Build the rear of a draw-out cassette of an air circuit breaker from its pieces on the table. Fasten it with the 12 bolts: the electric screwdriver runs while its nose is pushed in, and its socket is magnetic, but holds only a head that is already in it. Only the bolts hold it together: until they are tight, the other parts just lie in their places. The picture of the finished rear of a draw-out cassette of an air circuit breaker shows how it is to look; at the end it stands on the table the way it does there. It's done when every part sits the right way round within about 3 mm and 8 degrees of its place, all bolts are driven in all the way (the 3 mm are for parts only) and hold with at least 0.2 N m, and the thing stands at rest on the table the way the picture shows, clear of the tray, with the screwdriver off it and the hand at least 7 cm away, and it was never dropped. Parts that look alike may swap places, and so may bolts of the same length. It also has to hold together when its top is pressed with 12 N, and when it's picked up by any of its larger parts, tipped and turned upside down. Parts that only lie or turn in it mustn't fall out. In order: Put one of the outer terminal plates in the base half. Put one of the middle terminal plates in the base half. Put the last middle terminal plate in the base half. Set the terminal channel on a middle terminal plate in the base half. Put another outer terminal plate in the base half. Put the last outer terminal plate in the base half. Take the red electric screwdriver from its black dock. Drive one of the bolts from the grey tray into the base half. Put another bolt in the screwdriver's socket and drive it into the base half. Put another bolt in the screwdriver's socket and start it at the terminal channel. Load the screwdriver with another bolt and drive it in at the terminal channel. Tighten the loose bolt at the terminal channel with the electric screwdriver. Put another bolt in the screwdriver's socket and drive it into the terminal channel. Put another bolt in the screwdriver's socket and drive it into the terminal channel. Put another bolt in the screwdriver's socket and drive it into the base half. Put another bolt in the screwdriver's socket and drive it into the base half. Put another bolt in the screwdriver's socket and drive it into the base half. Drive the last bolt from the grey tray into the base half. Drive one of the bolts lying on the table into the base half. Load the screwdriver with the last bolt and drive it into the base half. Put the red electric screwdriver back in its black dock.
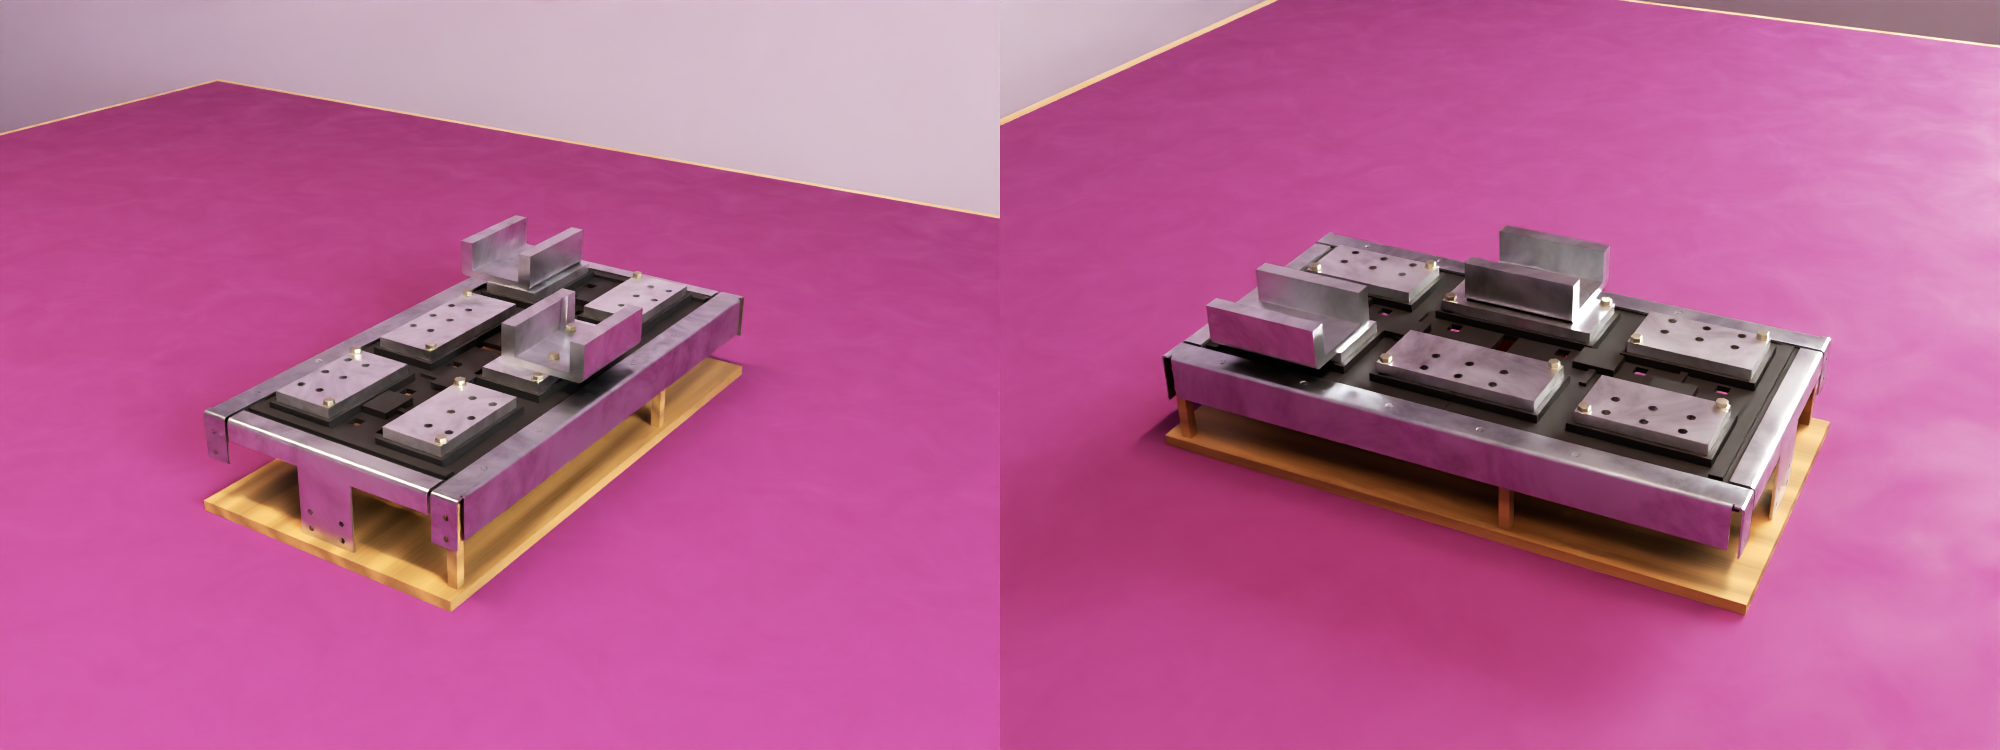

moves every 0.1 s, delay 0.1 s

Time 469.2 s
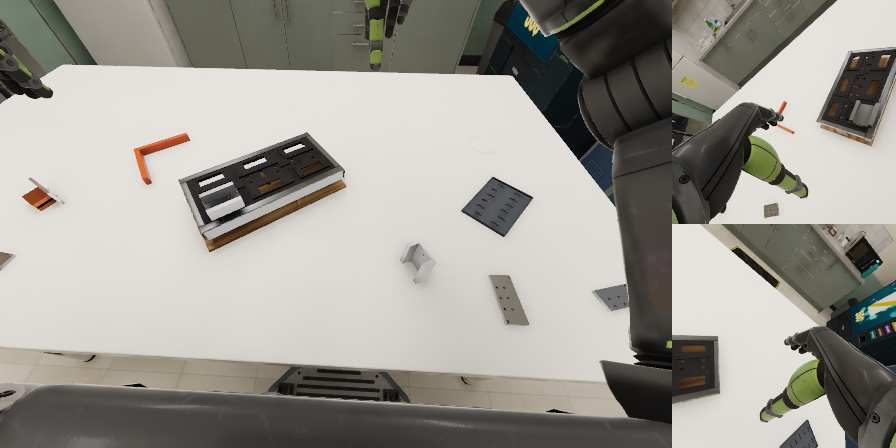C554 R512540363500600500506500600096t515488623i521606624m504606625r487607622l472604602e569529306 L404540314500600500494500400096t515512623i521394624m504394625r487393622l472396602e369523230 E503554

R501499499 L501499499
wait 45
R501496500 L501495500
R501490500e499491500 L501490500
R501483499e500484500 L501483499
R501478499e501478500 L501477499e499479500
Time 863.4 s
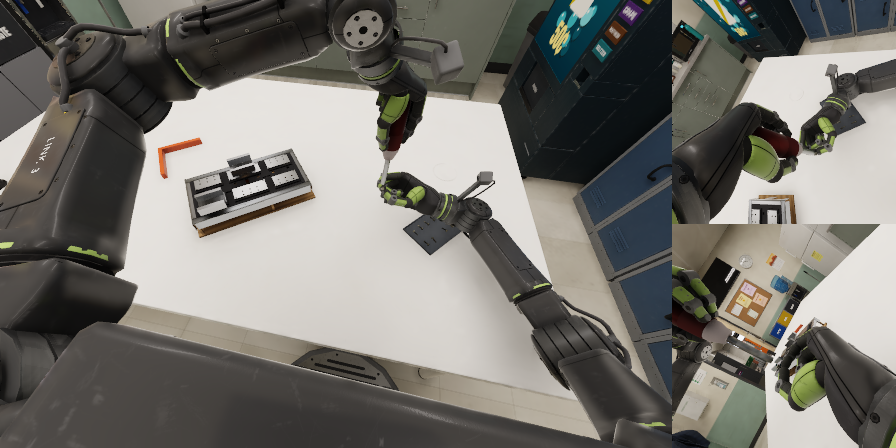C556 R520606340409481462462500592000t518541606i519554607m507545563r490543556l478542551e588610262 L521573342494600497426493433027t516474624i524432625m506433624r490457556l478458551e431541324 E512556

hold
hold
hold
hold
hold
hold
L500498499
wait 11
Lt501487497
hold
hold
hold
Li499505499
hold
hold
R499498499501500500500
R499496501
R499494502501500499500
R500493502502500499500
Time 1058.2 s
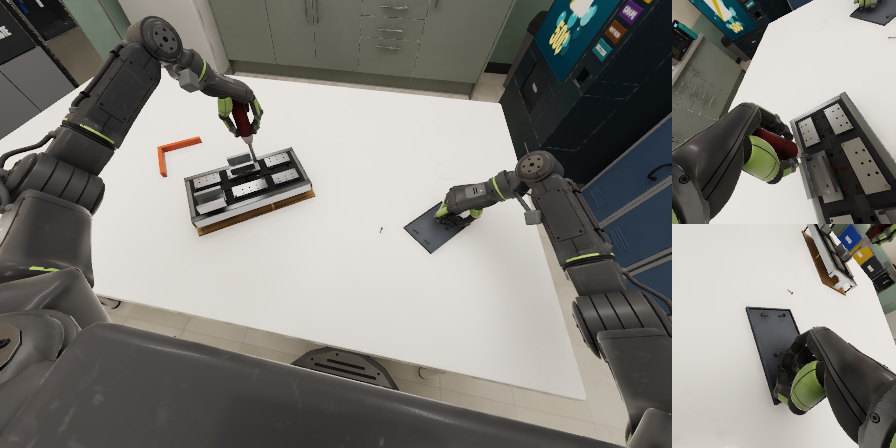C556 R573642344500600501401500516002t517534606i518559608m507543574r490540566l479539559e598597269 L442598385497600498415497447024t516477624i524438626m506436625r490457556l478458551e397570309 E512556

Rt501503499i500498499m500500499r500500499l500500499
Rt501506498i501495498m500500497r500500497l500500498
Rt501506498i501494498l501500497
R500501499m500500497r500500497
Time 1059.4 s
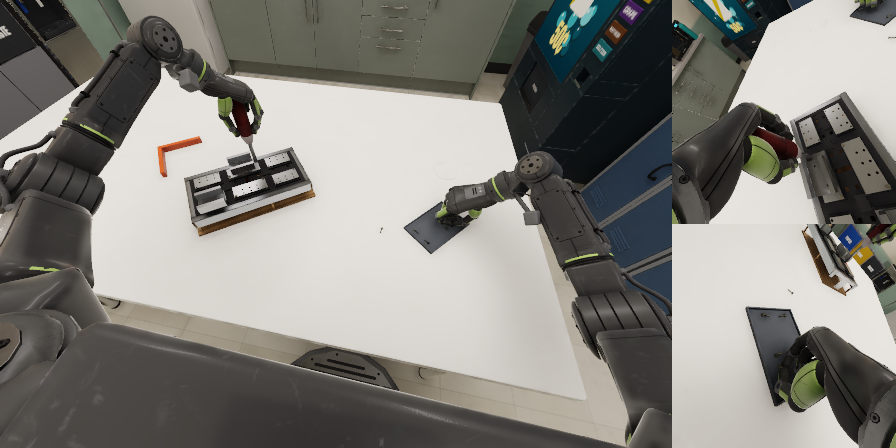C556 R572642344500600501401500516000t518540605i519554606m507543566r490540558l479540553e598597269 L442598385497600498415497447025t515477624i524438626m507436625r490457556l478458551e397570309 E512556

R500501499m500501498r499501499l500501499 L499507499
Rm500501499
Rt500505498m500501499r499501499l500501499 Lt496471490m499512495
Rr500501499
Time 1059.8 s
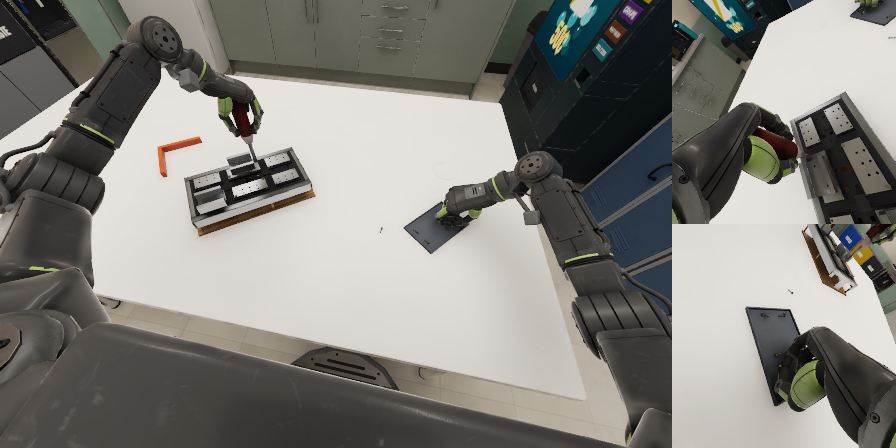C556 R572642344500600501401500516000t518541605i520554606m507544563r490541557l478541551e598597269 L442598386497600498415497447025t515477624i524438625m507436625r490457556l478458551e397570309 E512556

hold
Rr500502499
R500502499e493507500
hold
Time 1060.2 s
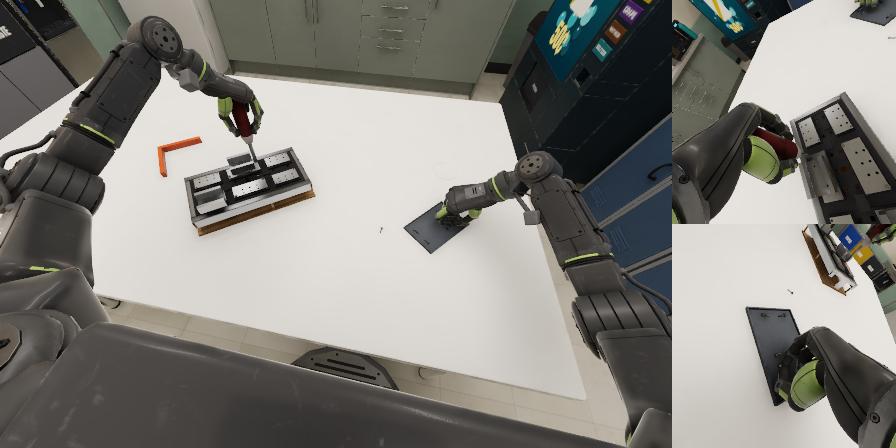C556 R572642344500600501401500516000t518541605i520554606m507545563r490543556l478542551e598597270 L442598385497600498415497447025t514477624i524438625m507436625r490457556l478458551e397570309 E512556

R500500499t500502499i500498500m500500501r500500501
R500497499m500499502r500499502l500499501
R500493499l501499502 Lt497471491
R500490499t500503499i500497499m500499502r500499502
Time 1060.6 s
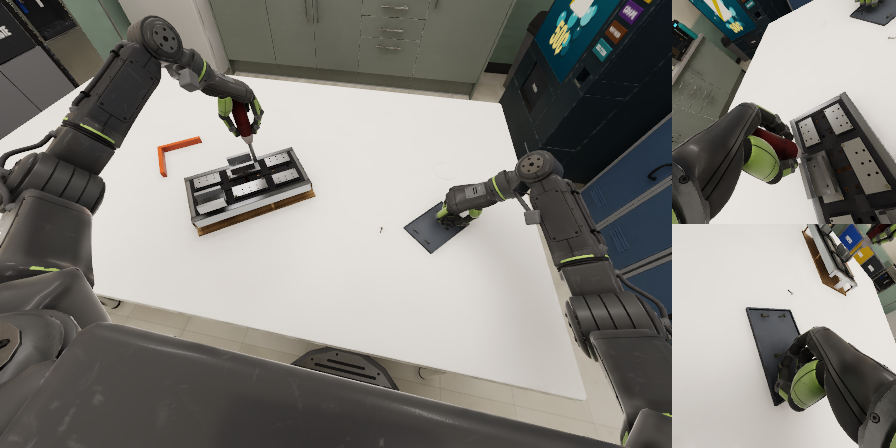C556 R572641343500600500401500516000t518541605i519554607m507544564r490543557l478541551e596599270 L442598385497600498415496447025t514477624i524438625m507436625r490457556l478458551e397570309 E512556

R500490500t500503498
R499493500t500504498i500496498r500500499
R499496500m500501499l500501499
Rm500501498r500501498
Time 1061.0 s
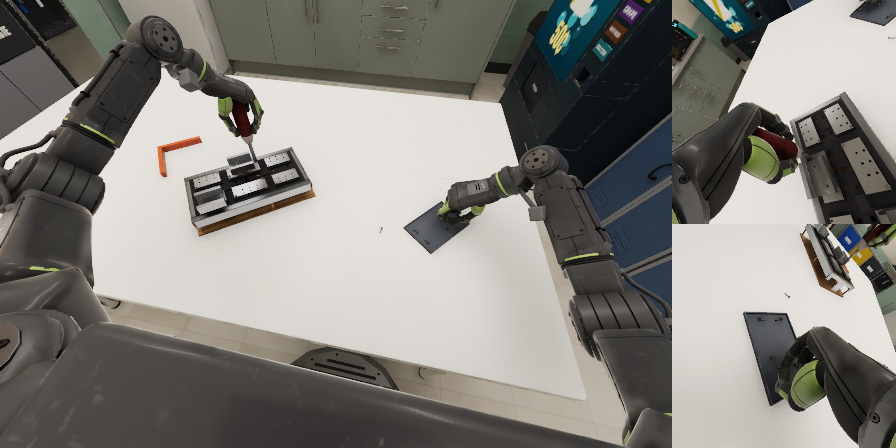C556 R572638343500600501401500516000t518541606i519554607m507544565r490542558l479541553e597598270 L442598385497600498415496447025t514477624i524439625m507436625r490457556l478458551e397570309 E512556

Rl500501499
hold
Rm500500499l500500499
Rr500500499 Lt498471491
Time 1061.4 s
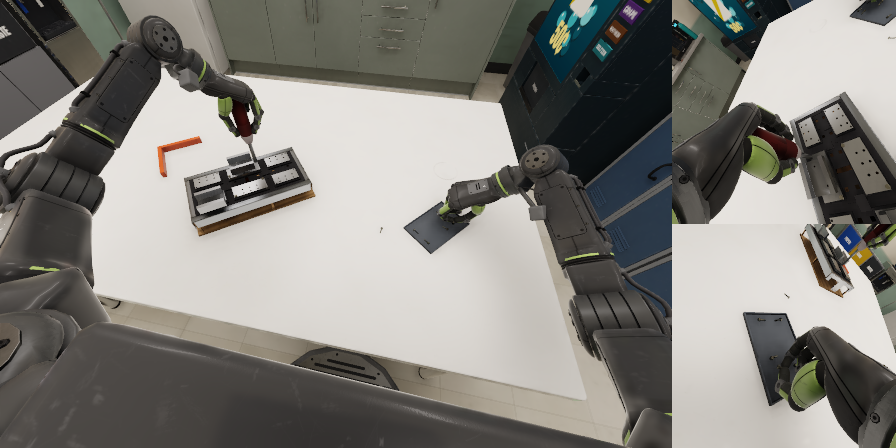C556 R572638343500600501401500516000t518541606i519554607m507545563r490543557l478542551e597598270 L442598385497600498415496447025t514477624i524439625m507436625r490457556l478458551e397570309 E512556

hold
hold
hold
hold
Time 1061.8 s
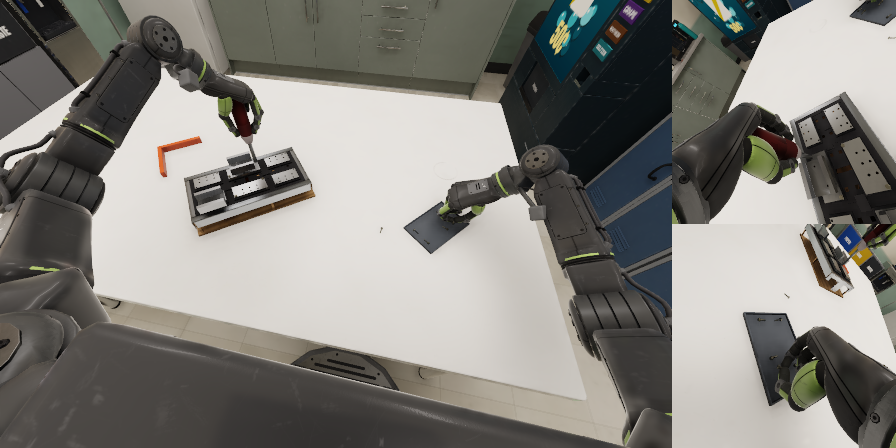C556 R572638343500600501401500516000t518541606i519554607m507545563r490543556l478542551e597598270 L442598385497600498415496447025t514477624i524439625m507436625r490457556l478458551e397570309 E512556

hold
hold
hold
hold
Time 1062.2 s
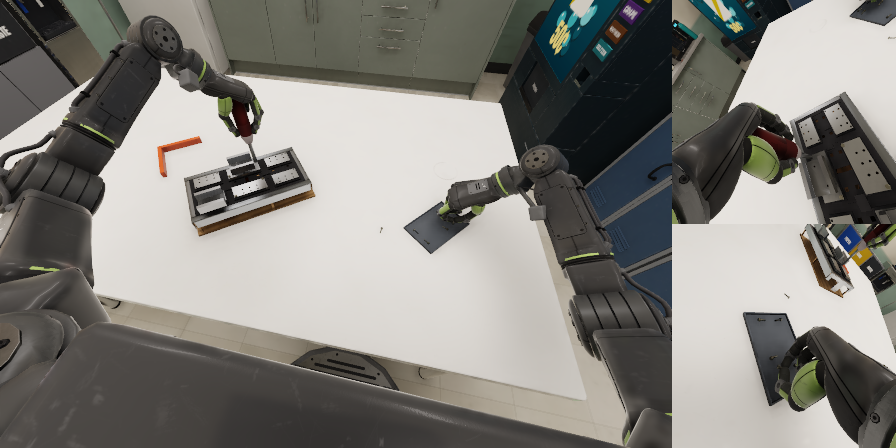C556 R572638343500600501401500516000t518541606i519554607m507545563r490543556l478542551e597598270 L442598385497600498415496447025t514477624i524439625m507436625r490457556l478458551e397570309 E512556

L499505499t498473491m500511496
L499502499t498475493i498510497m500510497
L500500499t498483496i498506498m500506498
Lt499495499i499502499m500502499
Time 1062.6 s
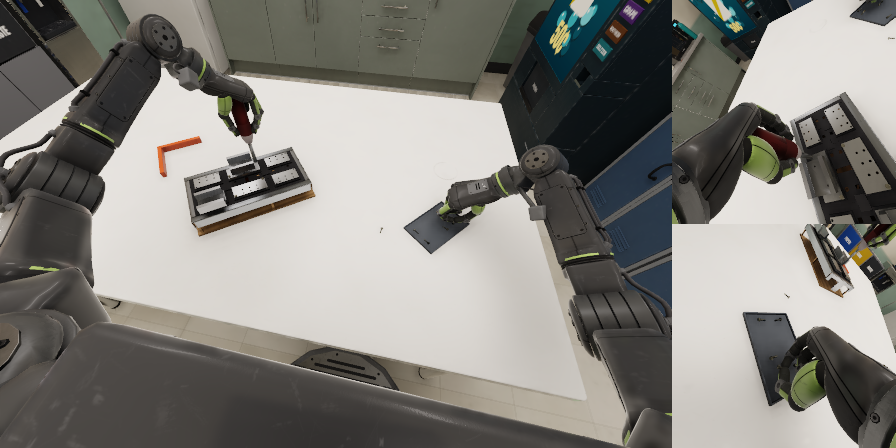C556 R572638343500600501401500516000t518541606i519554607m507545563r490543556l478542551e597598269 L442598385497600498415496447025t515477624i524438626m507436625r490457556l478458551e397570309 E512556

L500502498t500501500i500499500m500499500
Lt500503500i500497500m500497500
Lt499504500i500494500m500494500r500500501
Li500490500m499493500r500502505l500501501
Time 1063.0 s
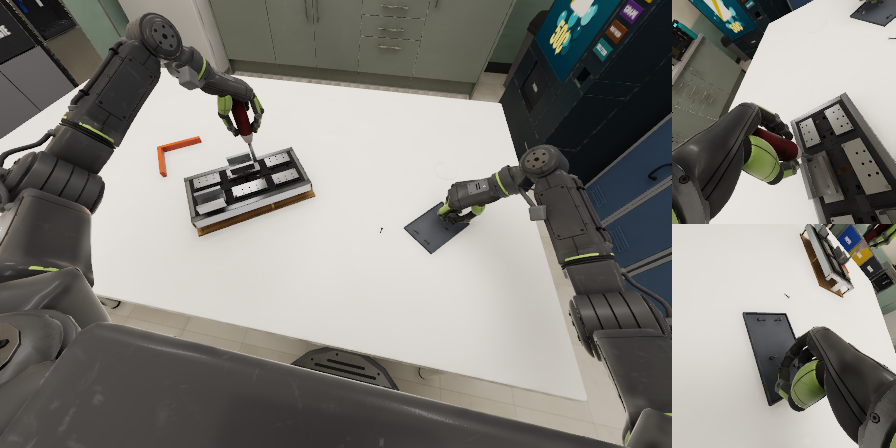C556 R572638343500600501401500516000t518541606i519554607m507545563r490543556l478542551e597598269 L442597385497600498415496447030t516480624i524436626m507433625r490457556l478458551e397570309 E512556

Li500492500m499495500l500502505
Li500496500m500498500r500502509l500501504
Ll501501506
L499502499500500501500t500499501r500500507
